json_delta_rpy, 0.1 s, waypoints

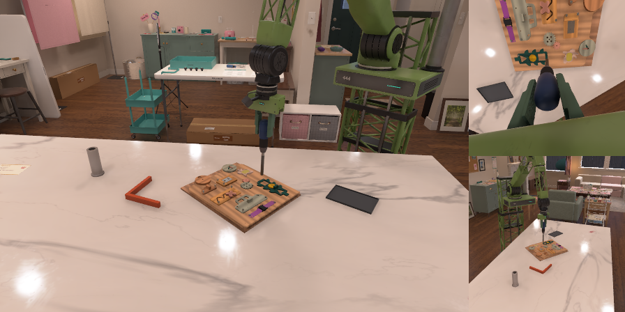R 764 -34 197, 2 0 -100, 18 -98 0, 34. Base. Camera 1478 572 593, -62 -64 -45, -72 69 0

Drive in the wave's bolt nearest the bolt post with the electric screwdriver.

{"arm": {"position": {"x": 66.6, "y": -19.2, "z": 8.2}, "rotation": {"roll": 0.0, "pitch": 0.2, "yaw": -0.4}, "grip": 0.23}, "base": {"forward": 0.0, "left": -0.1, "turn_left": -0.1}}
